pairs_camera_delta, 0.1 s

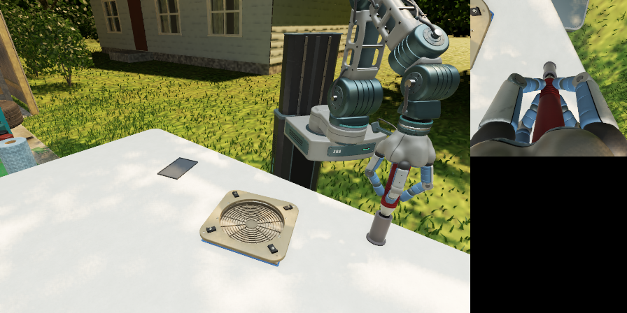R 381 87 613, 0 89 45, 87 22 -43, 27, tips 0 -21 156, 23 0 156, 0 25 156, -23 0 157. Base. Camera 523, 0 -88 -47

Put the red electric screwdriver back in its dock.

position x=+0 y=+3 z=+1 rotation rx=+0.0 ry=+0.0 rz=+0.0 grip=-15 thumb thumb_x=+1 thumb_y=+23 thumb_z=-12 index index_x=-38 index_y=-5 index_z=-26 middle middle_x=+3 middle_y=-35 middle_z=-22 ring ring_x=+39 ring_y=-4 ring_z=-29 | base forward=+0 left=+0 turn_left=+0.0
